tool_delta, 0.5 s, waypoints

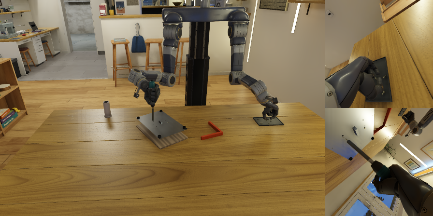R -64 452 989, -6 11 -99, 97 22 -3, 0, tips 35 63 103, 20 37 69, 5 36 69, -9 31 65, -21 29 64. L 613 650 1137, -3 100 -2, -94 -3 -34, 2, tips 17 -35 107, 18 -59 108, 7 -43 74, -10 -40 66, -22 -39 60. Base. Camera 677, -1 44 90, 100 2 0

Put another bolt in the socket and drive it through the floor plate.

R508504501499500499500t499502499i500507489m500506486r499511485l499512485 L500500500500500500499t500500500i500500500m500500500r500500499l500500500 B500501500
